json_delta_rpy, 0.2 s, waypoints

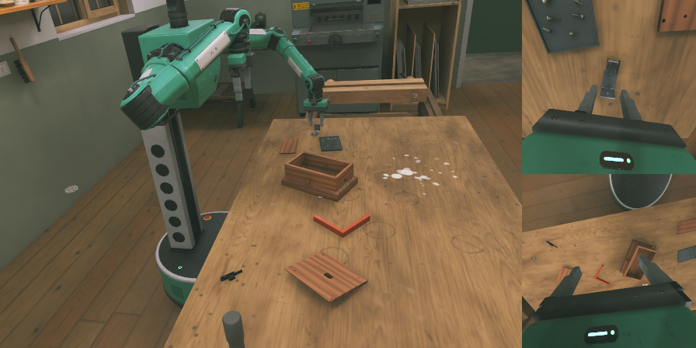R 388 -366 432, 0 0 -100, 0 100 0, 110. L 547 300 45, 0 1 -100, -98 17 0, 44. Base. Camera 733 -1562 801, -23 85 -48, 97 20 -10

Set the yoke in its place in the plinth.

{"right": {"position": {"x": 0.0, "y": 0.2, "z": 0.0}}, "left": {"position": {"x": 1.3, "y": 0.6, "z": -9.8}, "rotation": {"roll": -0.1, "pitch": 0.0, "yaw": 0.3}}}
